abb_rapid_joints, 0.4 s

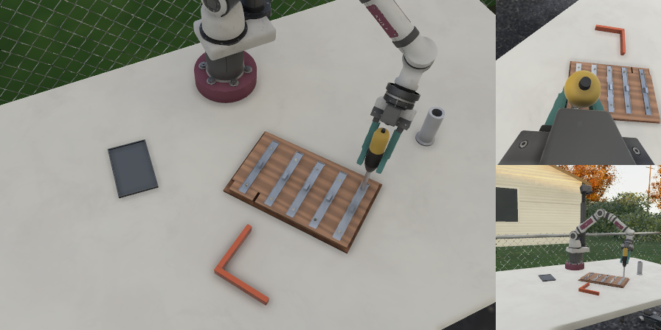R joints -34 45 84 -65 71 96, 478 137 143, 36 -51 -78, -82 -58 0, 33. Camera 942 -367 1071, -51 23 -83, 42 91 0
MoveAbsJ [-33.8,44.6,83.7,-65.5,71.0,95.6], vmax, fine, tool0;
g_MoveTo 32.7;

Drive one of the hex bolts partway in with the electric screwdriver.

MoveAbsJ [-33.8,43.3,85.4,-65.7,69.3,95.2], vmax, fine, tool0;
g_MoveTo 0.0;
